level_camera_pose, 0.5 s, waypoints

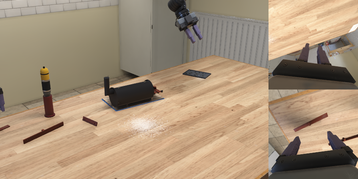R -571 535 1096, 2 100 -4, 79 1 61, 94. L 305 357 1529, 45 77 -46, 89 -36 28, 30. Base. Camera 647, 0 38 93, 100 1 0
R357634524502600496579501561094 L576589632545577454589464528030 B500500500

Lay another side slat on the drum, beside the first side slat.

R351632527500600500582500557094
